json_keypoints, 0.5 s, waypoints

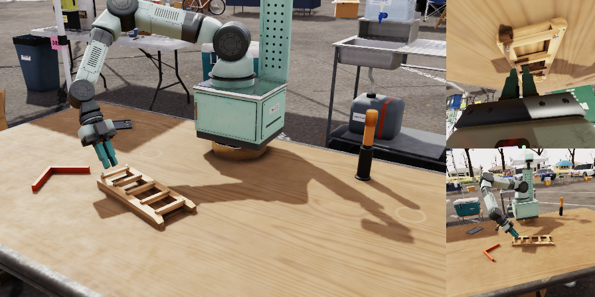R 448 -182 82, 17 58 -80, -96 30 1, 13. Camera 1232 675 616, -78 -47 -40, -52 86 0
{"arm": {"points": [427.4, -251.5, 178.4, 463.4, -187.3, 82.2, 431.8, -177.5, 82.6]}}

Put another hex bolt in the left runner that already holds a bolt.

{"arm": {"points": [349.8, -262.7, 194.5, 400.3, -239.5, 86.9, 378.7, -214.5, 87.2]}}
